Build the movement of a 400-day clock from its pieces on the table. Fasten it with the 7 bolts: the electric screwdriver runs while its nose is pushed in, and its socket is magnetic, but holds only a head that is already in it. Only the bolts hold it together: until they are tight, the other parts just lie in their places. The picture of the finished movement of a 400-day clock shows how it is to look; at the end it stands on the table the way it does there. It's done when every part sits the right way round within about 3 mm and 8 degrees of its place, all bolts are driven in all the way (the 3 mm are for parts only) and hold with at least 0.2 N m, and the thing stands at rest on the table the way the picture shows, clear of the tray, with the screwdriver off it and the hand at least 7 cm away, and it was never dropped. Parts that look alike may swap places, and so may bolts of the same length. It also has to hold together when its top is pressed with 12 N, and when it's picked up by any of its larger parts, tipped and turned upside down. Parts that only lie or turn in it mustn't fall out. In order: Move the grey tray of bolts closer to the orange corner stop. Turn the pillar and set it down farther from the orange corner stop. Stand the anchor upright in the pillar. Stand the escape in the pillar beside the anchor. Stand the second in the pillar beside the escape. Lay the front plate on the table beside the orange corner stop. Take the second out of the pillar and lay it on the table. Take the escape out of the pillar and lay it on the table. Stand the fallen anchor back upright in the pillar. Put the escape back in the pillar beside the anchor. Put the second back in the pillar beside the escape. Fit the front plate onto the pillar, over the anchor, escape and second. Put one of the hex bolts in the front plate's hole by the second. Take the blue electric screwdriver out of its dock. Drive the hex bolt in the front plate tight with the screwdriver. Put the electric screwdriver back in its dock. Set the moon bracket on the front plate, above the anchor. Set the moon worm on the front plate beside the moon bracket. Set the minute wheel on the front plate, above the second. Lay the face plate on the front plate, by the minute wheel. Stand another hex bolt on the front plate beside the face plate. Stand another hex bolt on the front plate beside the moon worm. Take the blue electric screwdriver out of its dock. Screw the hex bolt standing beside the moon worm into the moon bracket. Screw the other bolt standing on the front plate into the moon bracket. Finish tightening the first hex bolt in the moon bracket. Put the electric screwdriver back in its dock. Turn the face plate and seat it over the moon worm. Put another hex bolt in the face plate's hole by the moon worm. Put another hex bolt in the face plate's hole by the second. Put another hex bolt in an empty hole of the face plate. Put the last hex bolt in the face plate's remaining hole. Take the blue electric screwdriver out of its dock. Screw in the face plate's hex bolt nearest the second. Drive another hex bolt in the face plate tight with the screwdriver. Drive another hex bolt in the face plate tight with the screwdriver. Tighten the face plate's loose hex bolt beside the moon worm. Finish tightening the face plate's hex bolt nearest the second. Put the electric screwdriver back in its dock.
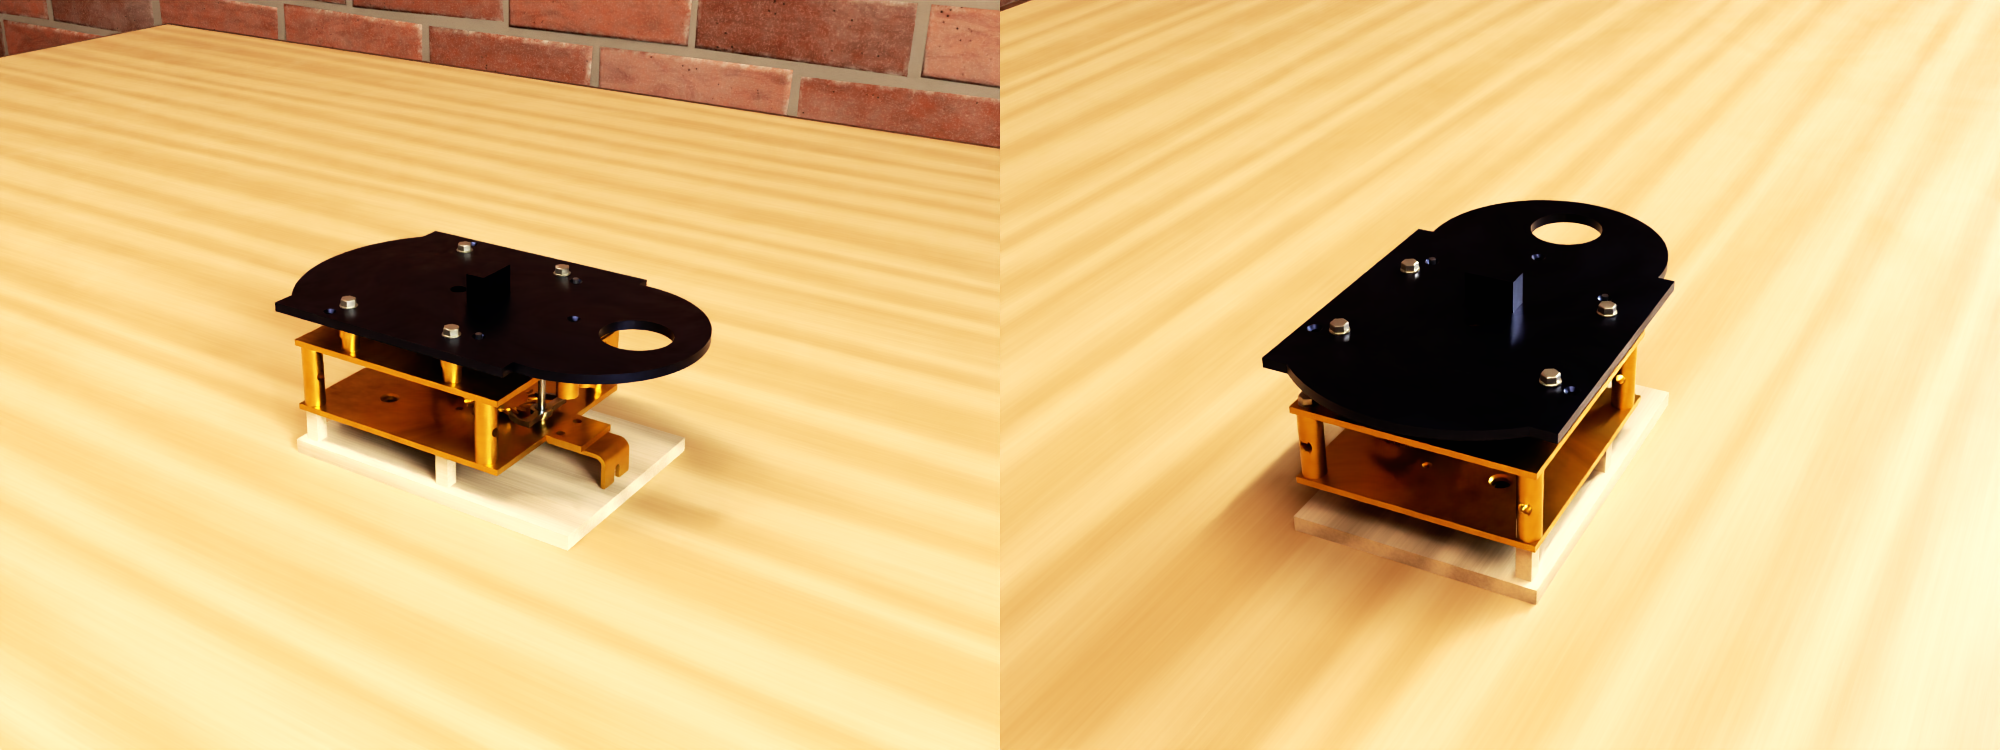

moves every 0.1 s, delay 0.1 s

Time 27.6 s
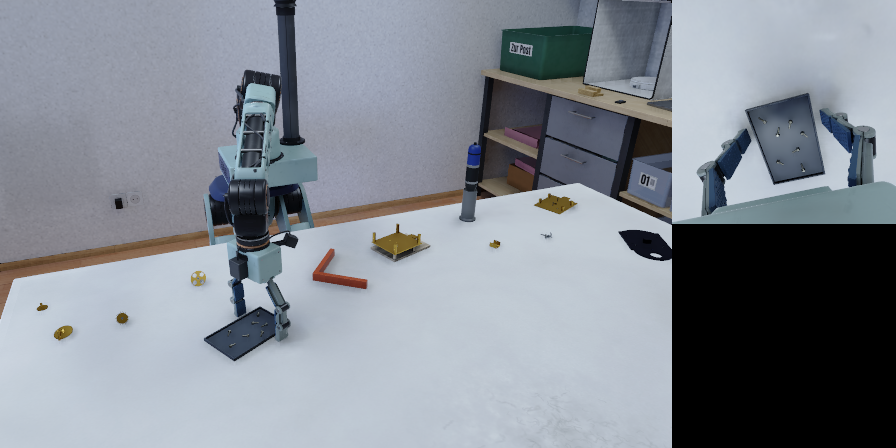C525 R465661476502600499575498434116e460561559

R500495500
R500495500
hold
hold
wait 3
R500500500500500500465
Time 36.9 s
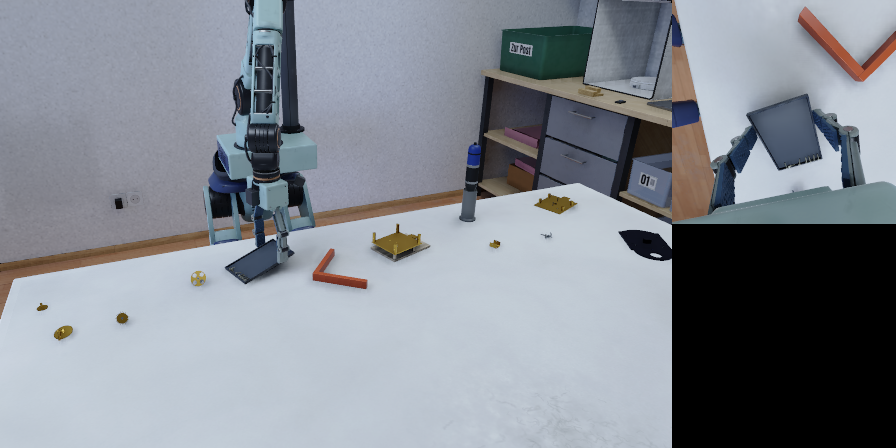C525 R463653544501600497559497420096e463509591

R500507506
R500507503
R499506502
R499503501
R500502498
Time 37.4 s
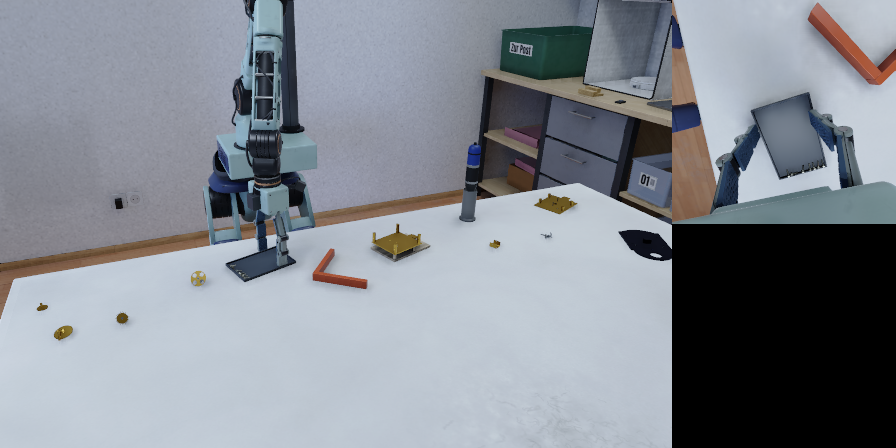C525 R463657547500600498558498419078e464511589

R500505499501501499500
R500500500500500500500
hold
hold
hold
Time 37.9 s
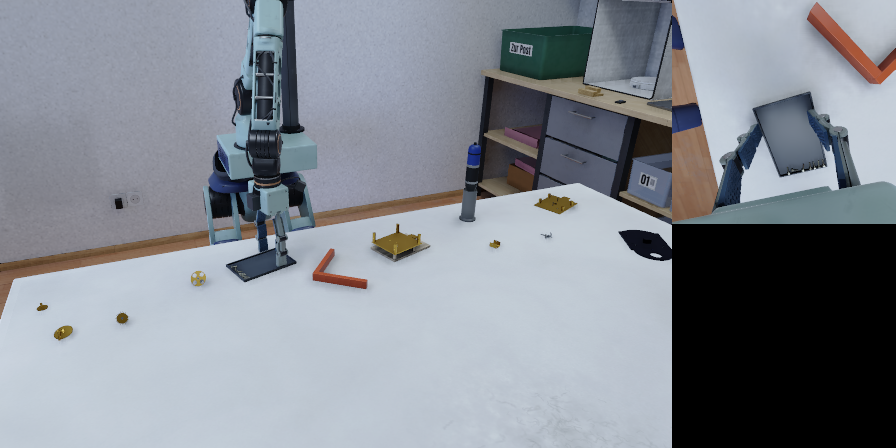C525 R463657546500600499558499419081e464511589

hold
hold
hold
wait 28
R500500500500500500535
R500498500
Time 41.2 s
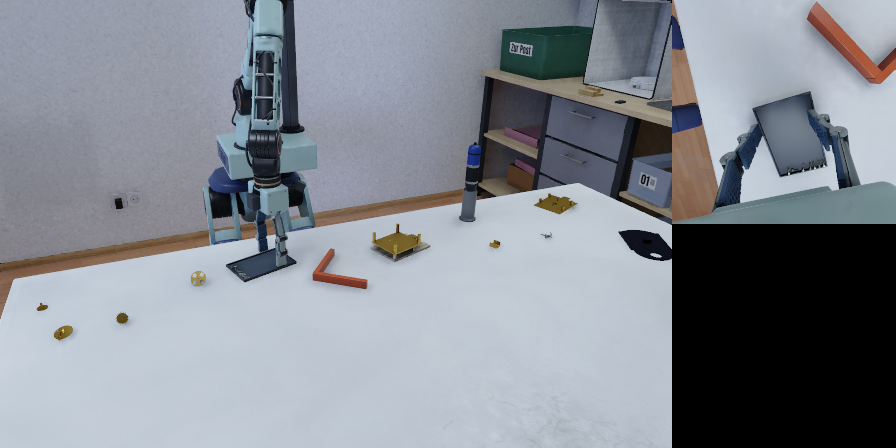C525 R463657546500600499558499419081e464511589

R500496500
R500495500
R500495500
R500495500
R500497500
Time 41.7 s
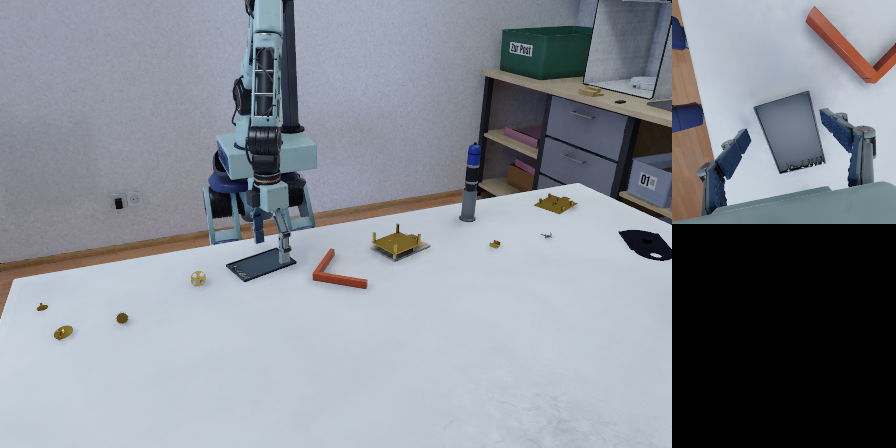C525 R463655546500600498558498419116e464510591

hold
hold
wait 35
R499499498500497500500
R498499496500494500460
R497499492500488500460
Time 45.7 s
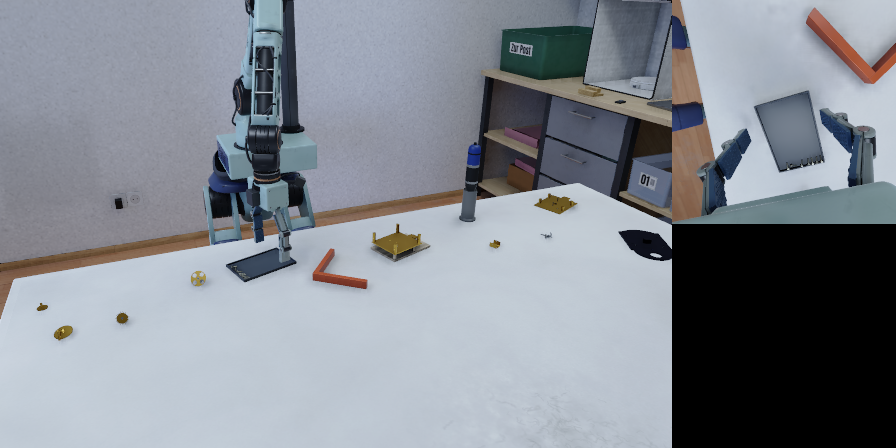C525 R463654546500600499560499420116e464509591

R495498488500480500460
R492498484500474500460
R491498481500469500460
R490497479501466500460
R490496480501466499460
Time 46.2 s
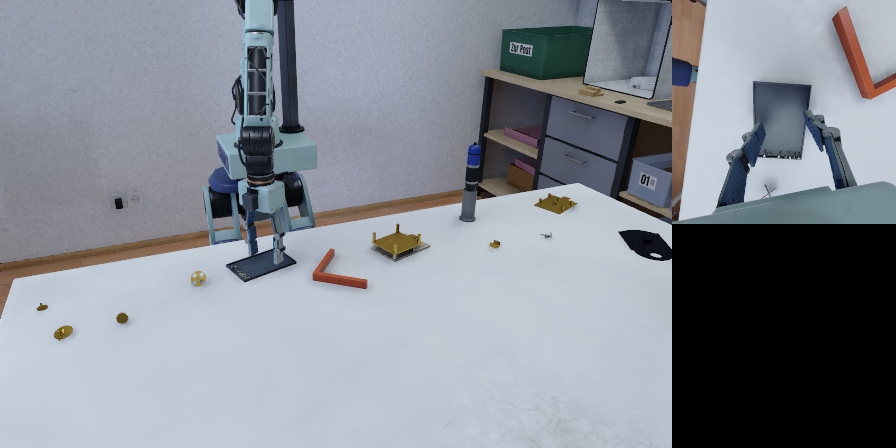C525 R460653539501600499587499450061e458511588

R490496479500465499460
R490497479500465500467
R491497479500465500500
R491497479500466499500
R491498480499468499500
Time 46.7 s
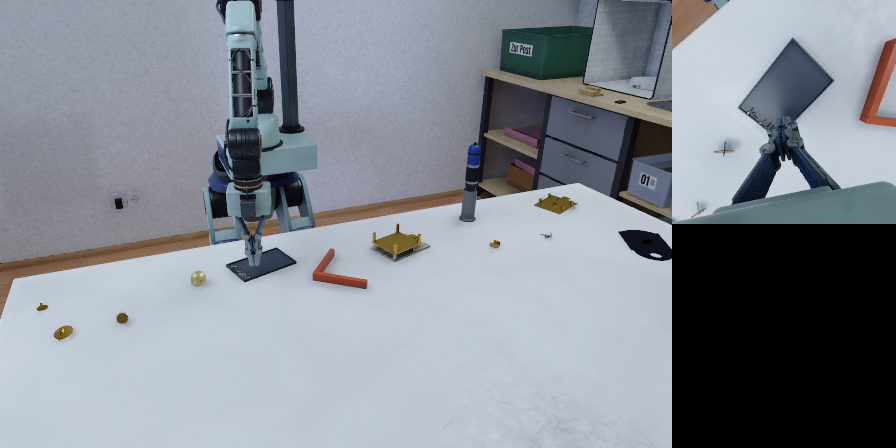C525 R454651529501600501599498513000e448514582

R492500482499471500500
R494502486500477500500
R496504491500484500500
R497505494499490500500
R500505498
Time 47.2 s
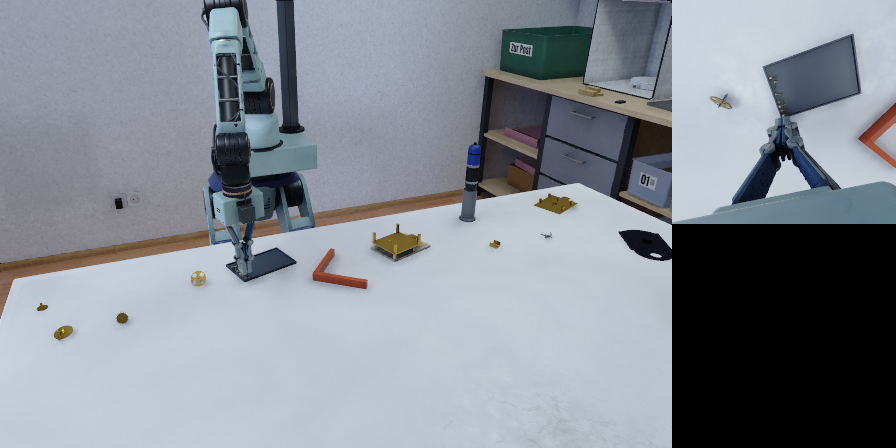C525 R450651521502600502582498558000e441518578

hold
R500501500
R500500500500500500500
hold
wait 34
R499502500
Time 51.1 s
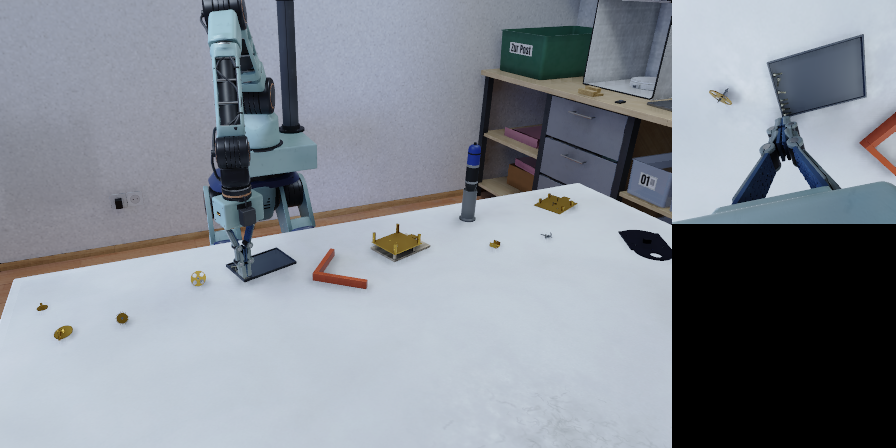C525 R450653520502600501579498561000e440519577

R499504500
R498506500
R499506500
R499504500
R500503501
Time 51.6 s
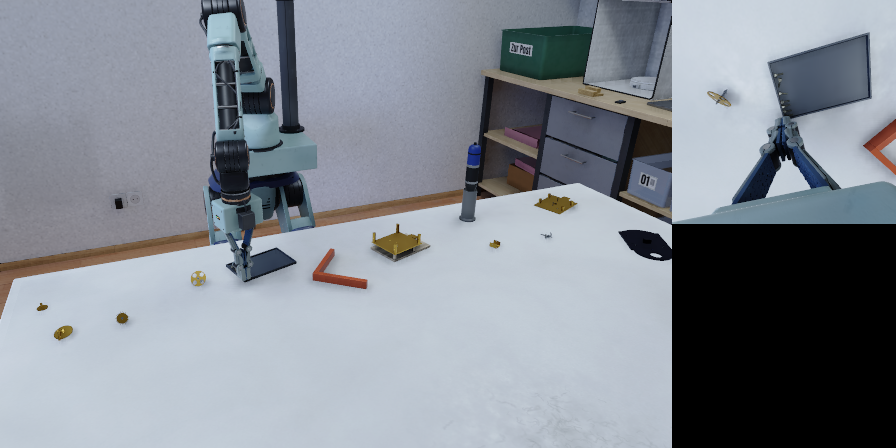C525 R449655520502600501579498561000e440520576

hold
hold
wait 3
R500501499
R500503499
R500505500
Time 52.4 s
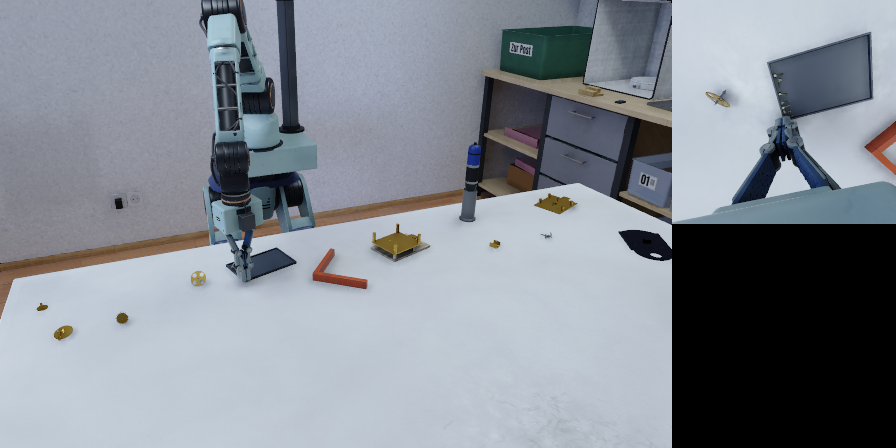C525 R449656520502600501579498561000e440520576

R500500500
hold
hold
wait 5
R501501500
R503502501
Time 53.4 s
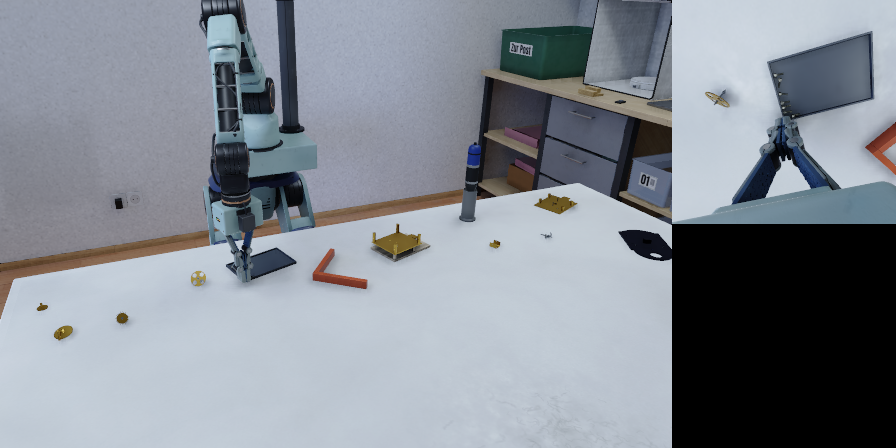C525 R449656520502600501579498561000e440521575

R504502503
R506501505
R508501507
R510501508
R509501509
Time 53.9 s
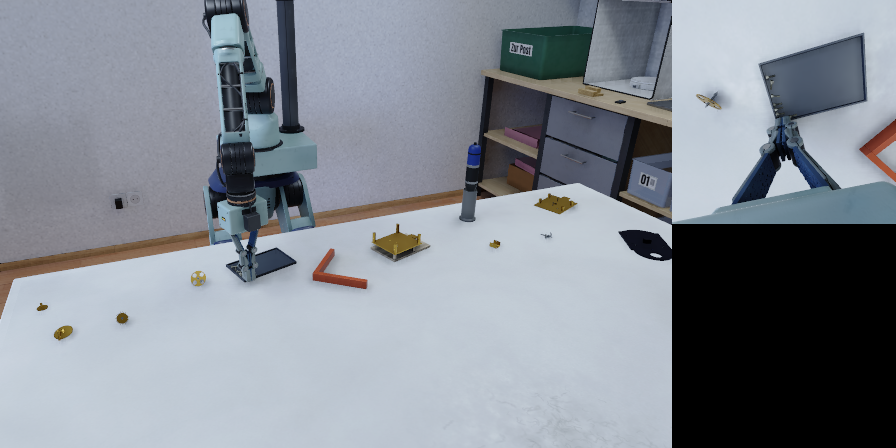C525 R452657522501600501579498561000e442520576

R508501510
R508501511
R508501512
R507501511
R507501511
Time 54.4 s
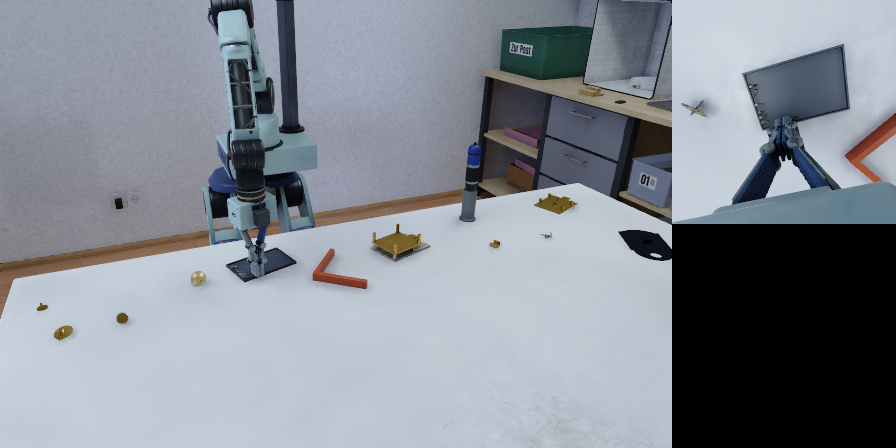C525 R456657528501600501579498561000e445518578

R507501511
R507501511
R507501510
R508501511
R508501511
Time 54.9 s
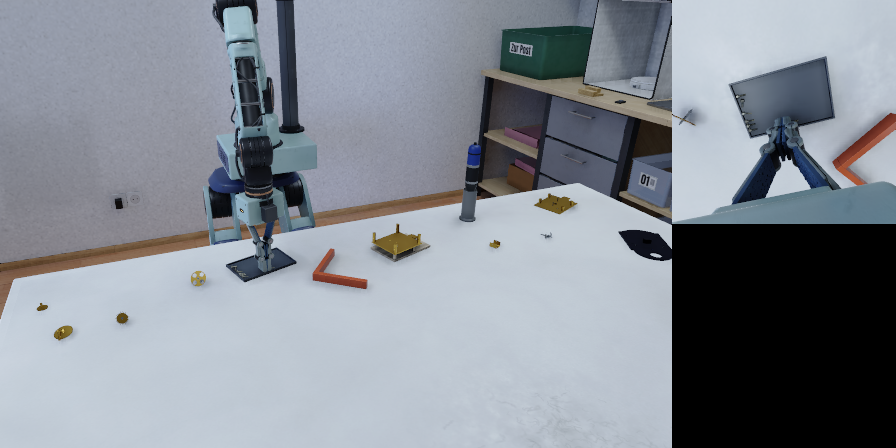C525 R460657533502600501579498561000e447516580

R507501511
R506500509
R506500509
R507501510
R506501509
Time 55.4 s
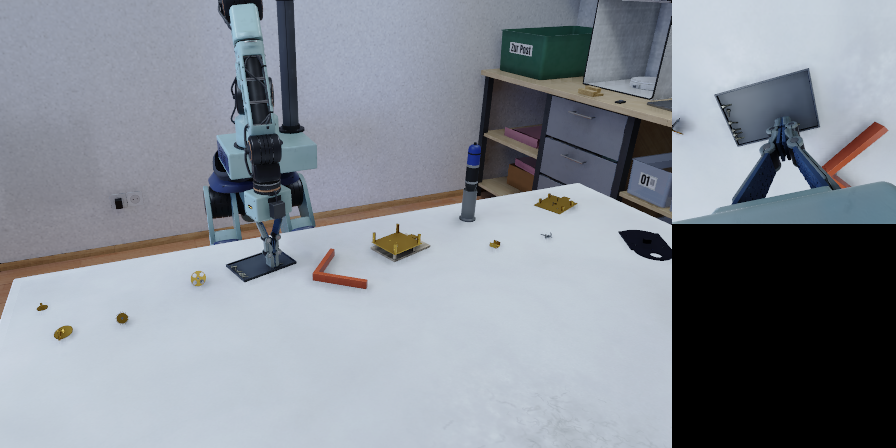C525 R464657539501600501579498561000e450514582

R504501506
hold
hold
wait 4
R500497500
R500494500
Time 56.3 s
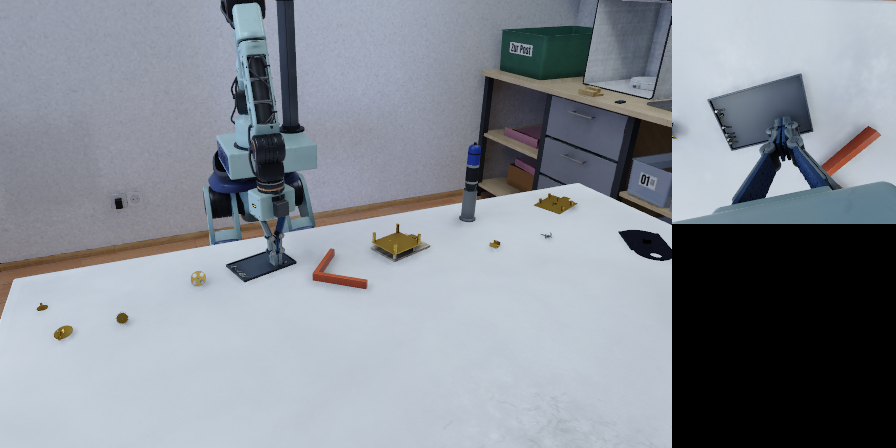C525 R465657541502600501579498561000e451513583

R501493500
R501494500
hold
hold
hold
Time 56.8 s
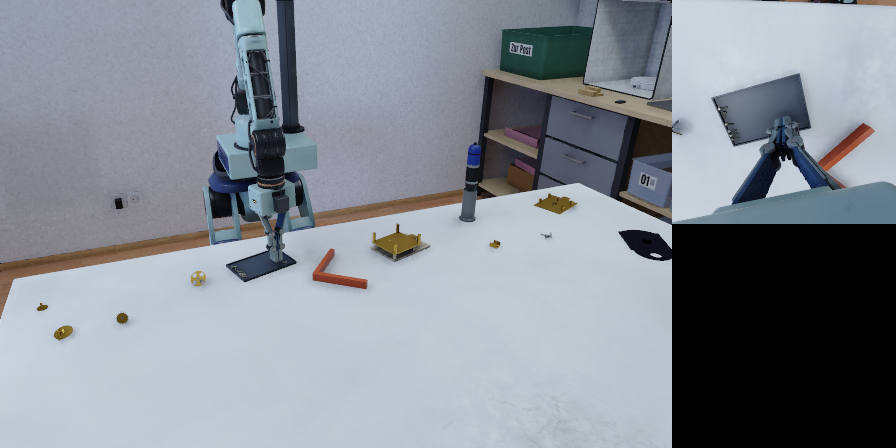C525 R466655541502600501579498561000e451512585

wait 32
R497499497
R494499494
R489500488
R484500481
R479499477
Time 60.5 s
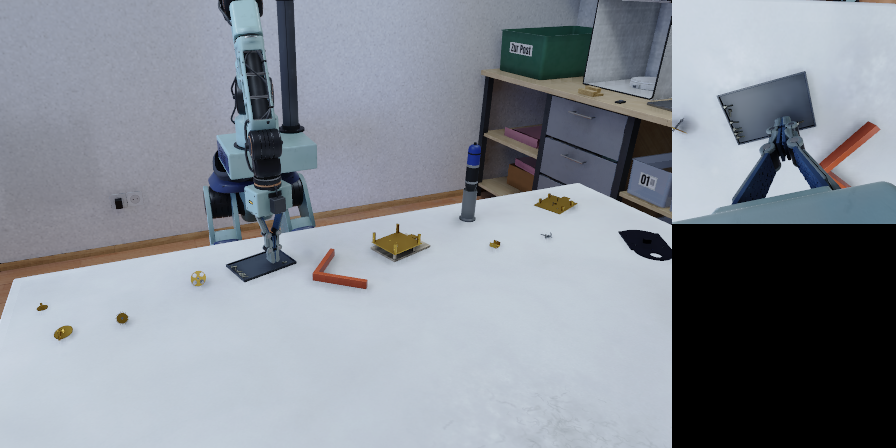C525 R463654539502600501579498561000e449512584

R476498475
R477499476
R480500477
R484502482
R488503486
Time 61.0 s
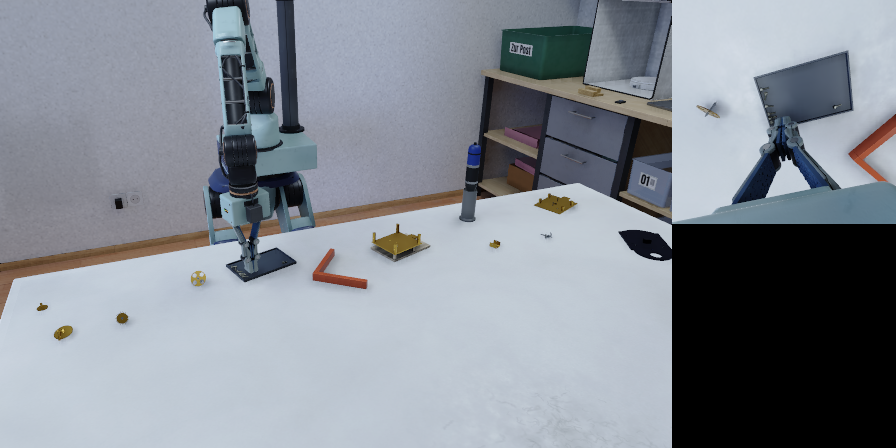C525 R451654526502600502579497561000e442517579

R493503492
R497503496
hold
hold
hold
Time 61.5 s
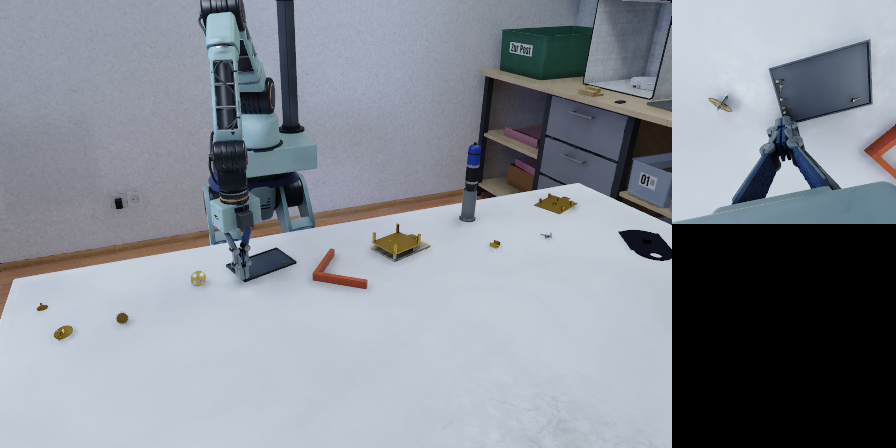C525 R448656522502600501579498561000e440519576

hold
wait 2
R500502500
R500504500
R500505500e502505501
R500500500e500500500
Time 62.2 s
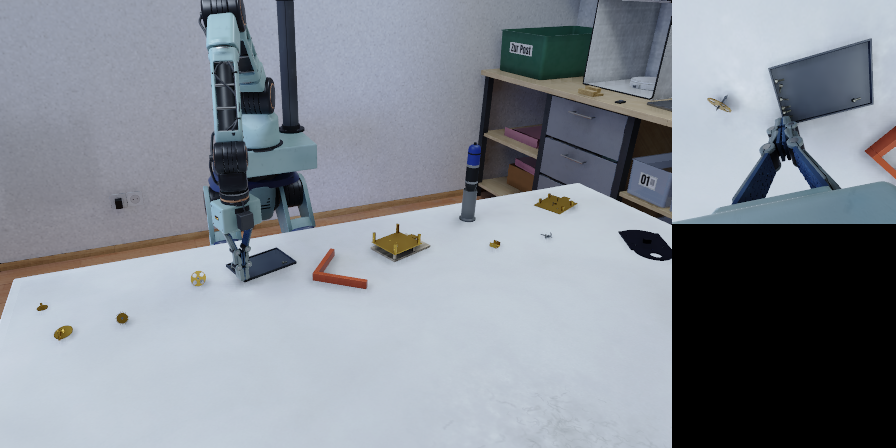C525 R448656522502600501579498561000e440520576

hold
hold
hold
hold
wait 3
R502501501
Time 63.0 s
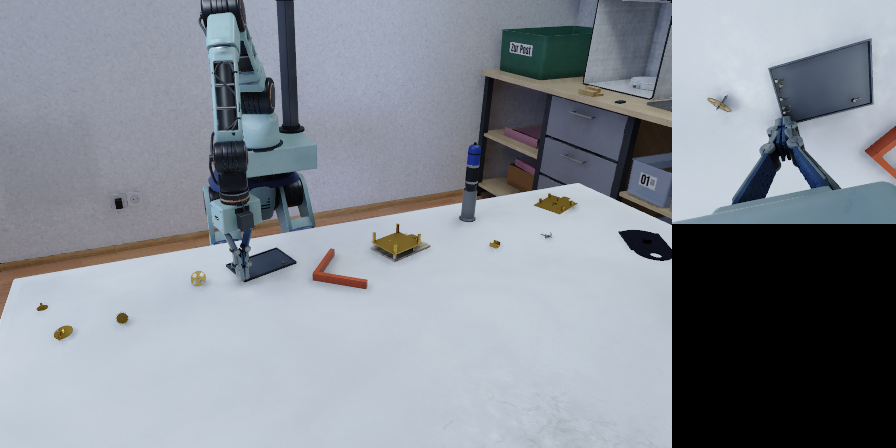C525 R448656522502600501579498561000e440520576

R504501502
R505501503
R506501505
R508501507
R509501509
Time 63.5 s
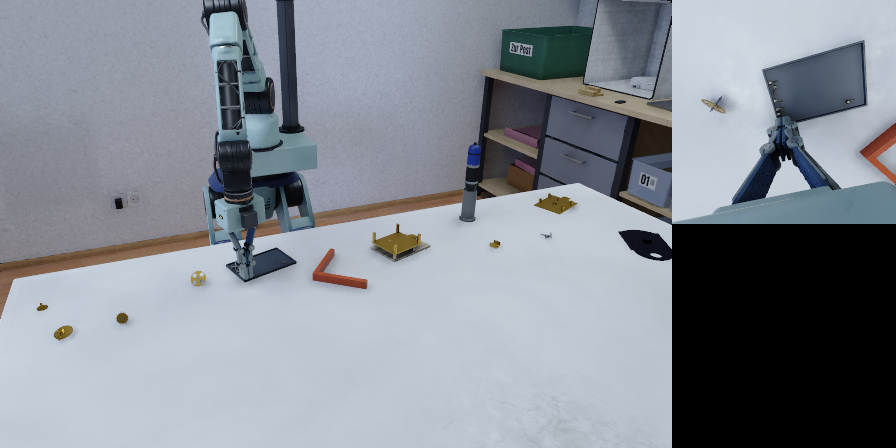C525 R450656524501600501579498561000e441519577

R509501510
R507501511
R506501511
R507501511
R507501510
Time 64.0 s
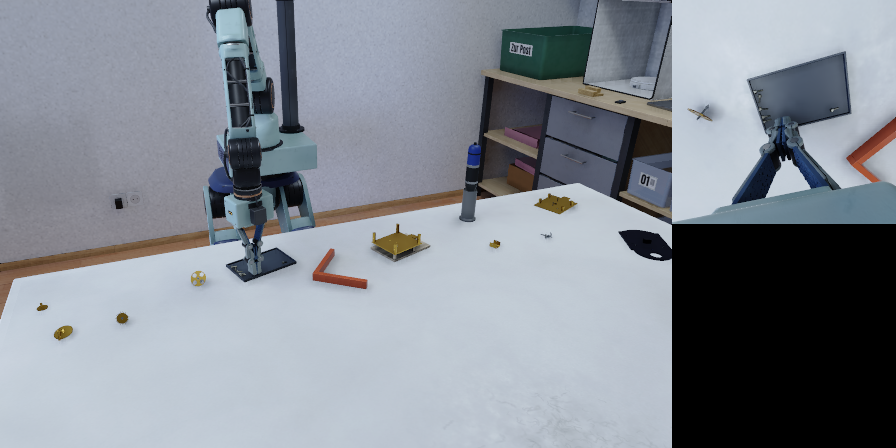C525 R454656529501600501579498561000e444517579

R506501511
R506501511
R507500510
R506500509
R504500507
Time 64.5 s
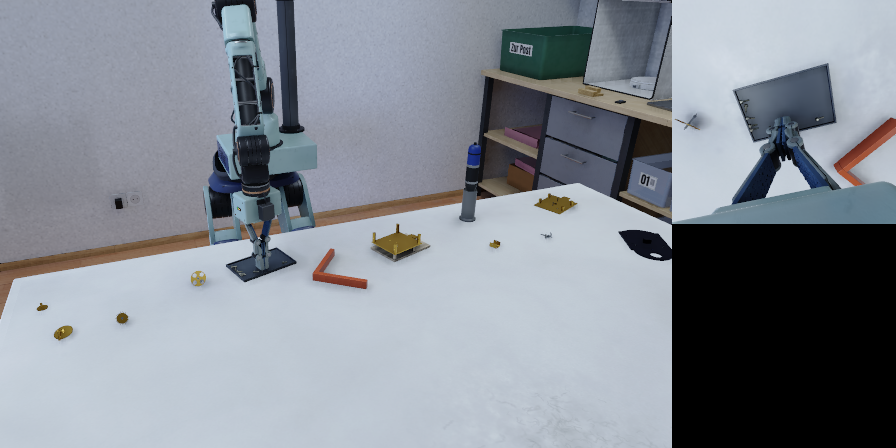C525 R458656535501600501579498561000e446515581

R502500504
hold
hold
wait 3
R500499500
R500496500
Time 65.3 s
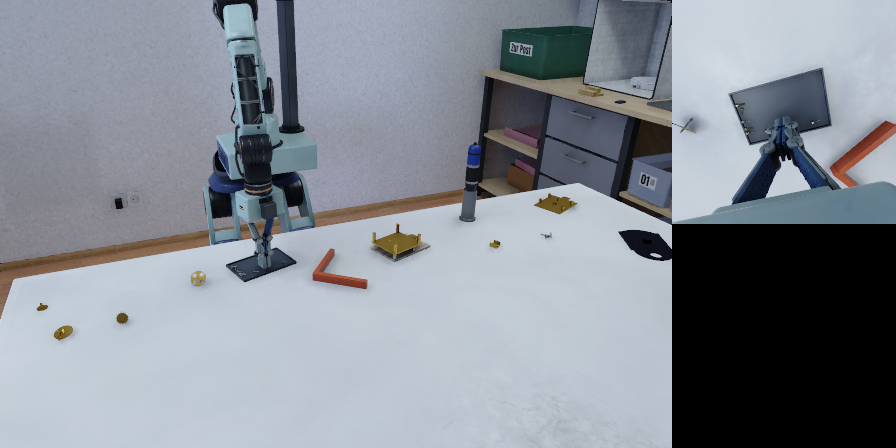C525 R459656536502600501579498561000e447514582

R500493500
R500493500
R500495500
hold
hold
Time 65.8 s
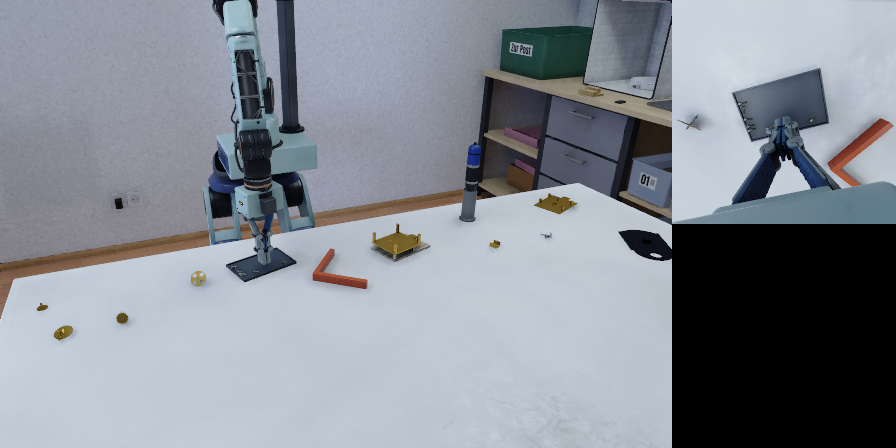C525 R459653536502600501579498561000e446513584

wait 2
R499500499
R496500496
R492500491
R485500484
R480501479
R479501479
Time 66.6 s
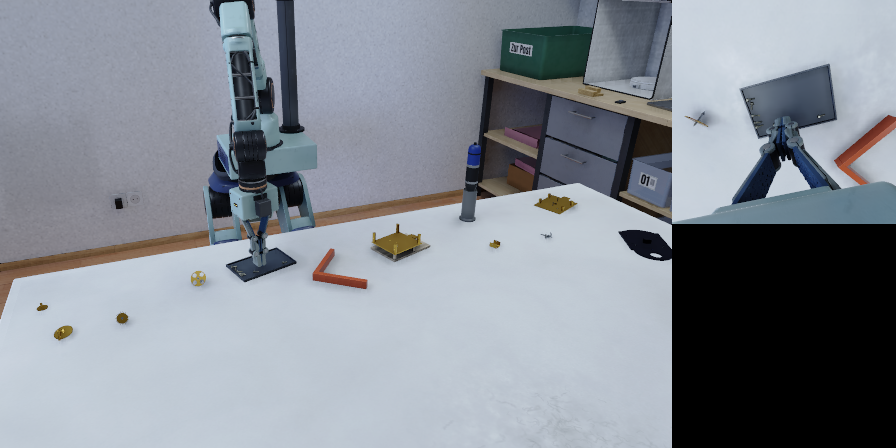C525 R455653532502600501579498561000e444514582

R481501480
R486500486
R492500492
R497499497
hold
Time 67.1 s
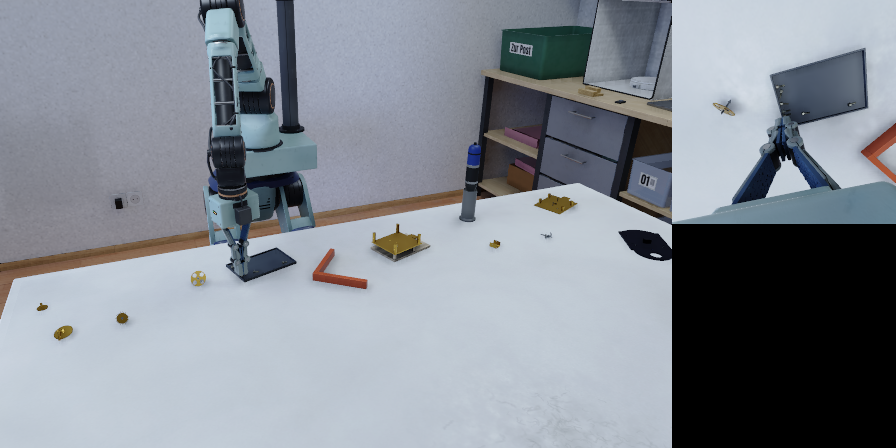C525 R447654524502600502579498561000e439518578

R500500500
hold
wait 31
R501500501
R504500502
R507500505
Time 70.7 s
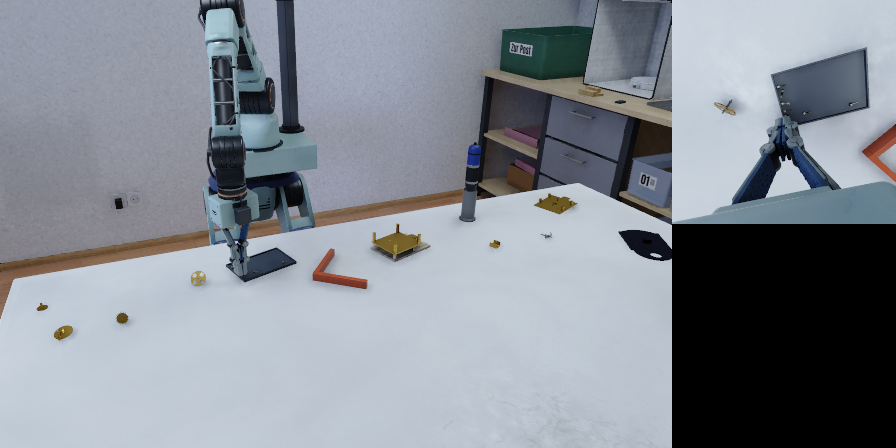C525 R447654524502600501579498561000e439517578

R511501508
R513503509
R511504507
R507504505
R503503503
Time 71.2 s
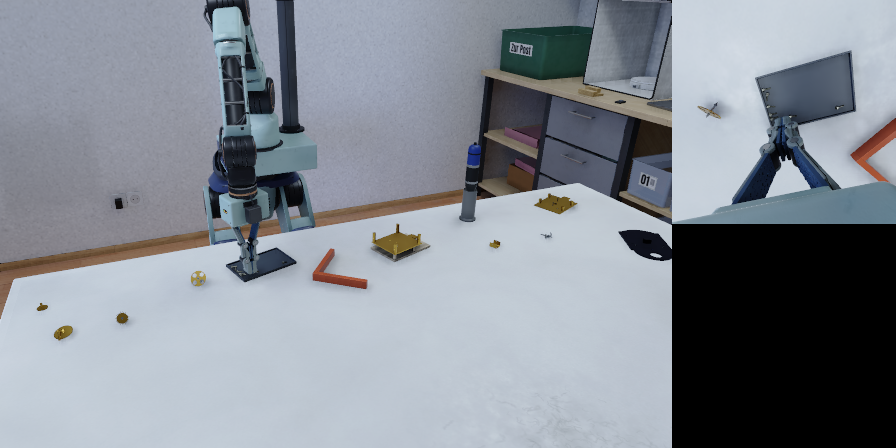C525 R452655527501600501579498561000e442517579

R501503501
hold
hold
hold
hold
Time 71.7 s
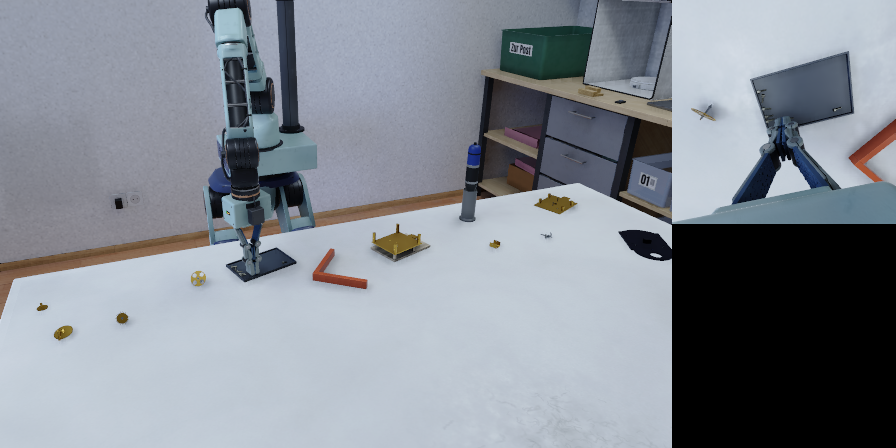C525 R453656528501600501579498561000e443517579

hold
hold
R500502500
R500504500
R500500500
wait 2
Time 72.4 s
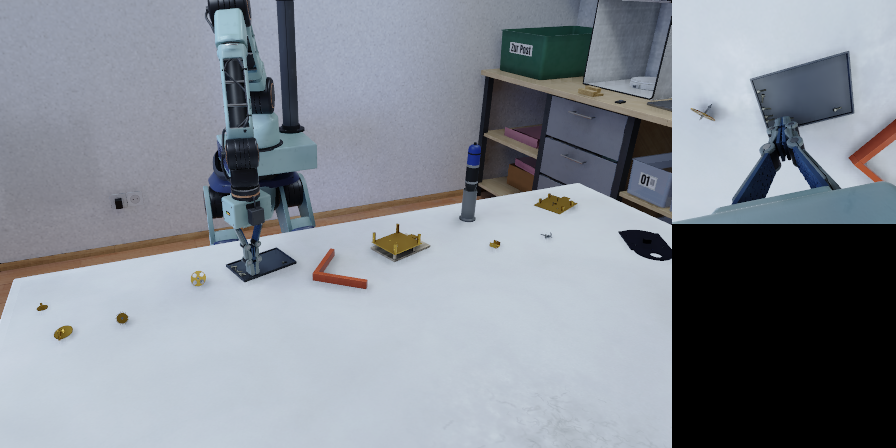C525 R453656528502600501579498561000e443517579

hold
hold
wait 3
R500502499
hold
R500503500
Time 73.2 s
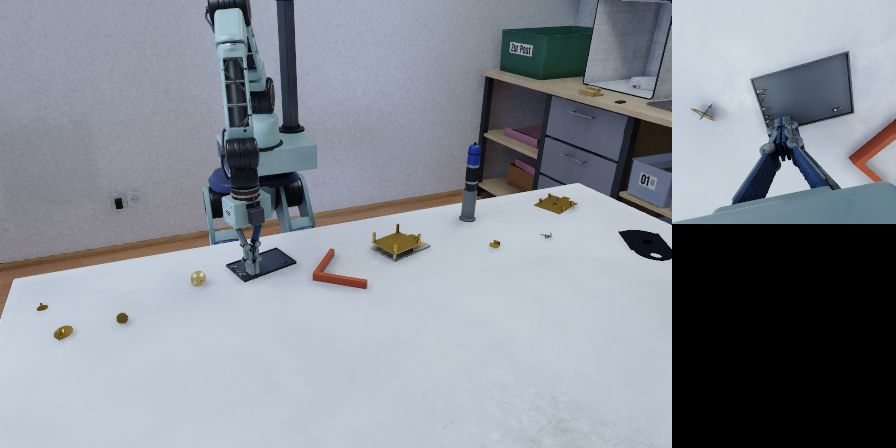C525 R453656528502600501579498561000e443517579

R501502502
R503502503
R504503505
R505503507
R506502508
